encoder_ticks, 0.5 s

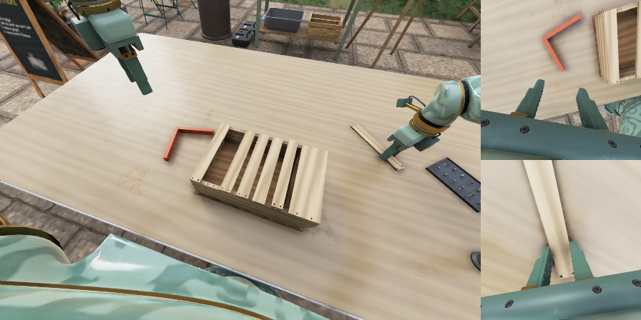R joints 106 38 -113 64 -103 84 -41, 635 -324 14, 0 0 -100, 66 -75 0, 27. L joints 146 66 -114 114 -109 119 -24, 451 328 245, 0 -1 -100, -50 -86 1, 50. Torso joints 203. Base. Head 18 57. Camera 195 22 462, 52 17 -84, 31 -95 0
3253,2478,763,2781,875,2998,1586,27,3714,2796,747,3346,804,3398,1772,50,203,0,0,2048,2252,2695

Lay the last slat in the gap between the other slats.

3289,2462,781,2746,905,3049,1526,18,3655,2830,815,3316,938,3298,1706,50,203,0,0,2048,2252,2695
